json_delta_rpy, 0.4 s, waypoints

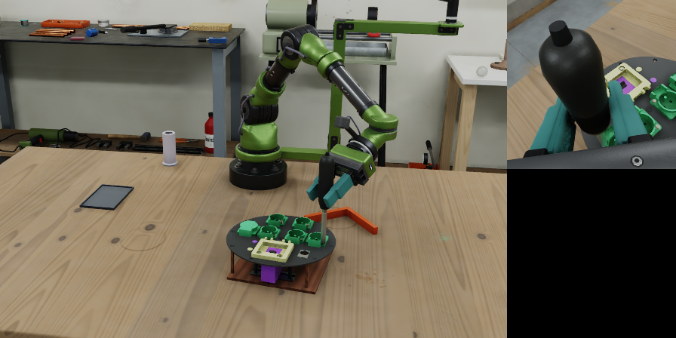R 516 204 943, 66 -55 -51, -64 -77 0, 36. Camera 1726 242 1466, -92 -14 -36, -15 99 1

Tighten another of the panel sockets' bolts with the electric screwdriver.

{"arm": {"position": {"x": -0.1, "y": 0.2, "z": -5.2}, "rotation": {"roll": -0.1, "pitch": -0.1, "yaw": -0.1}, "grip": 0.00}}
